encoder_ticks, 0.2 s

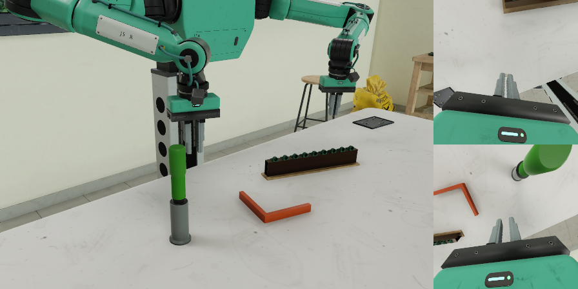R joints 102 69 -119 112 87 -71 -117, 505 -399 171, 0 0 -100, -36 -93 0, 15. L joints 76 54 -96 120 75 -81 30, 461 237 127, -4 3 -100, -62 -78 0, 6. Torso joints 677. Base. Camera 1161 -896 500, -70 61 -36, 65 76 0
3205,2836,690,3320,3035,1236,719,15,2910,2657,950,3412,2899,1123,2386,6,677,0,0,2048

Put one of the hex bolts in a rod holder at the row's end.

3202,2834,689,3319,3032,1240,720,15,2893,2598,960,3431,2836,1160,2505,0,681,0,0,2048
